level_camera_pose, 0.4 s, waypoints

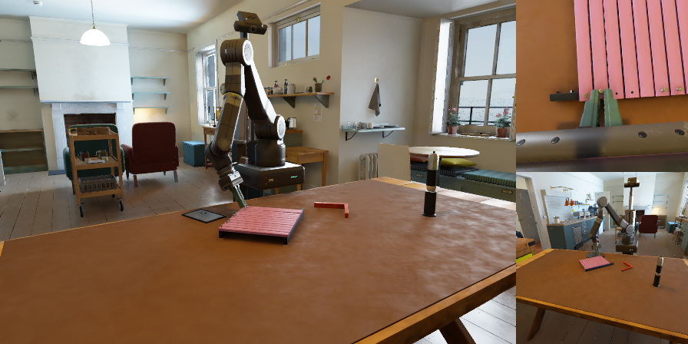R -64 366 1292, 43 89 -15, -28 -3 -96, 6. Base. Camera 415, 0 19 98, 100 1 0
R484592573543589485472497404006 B500500500

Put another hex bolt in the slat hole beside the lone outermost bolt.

R483592573557580481472497404000
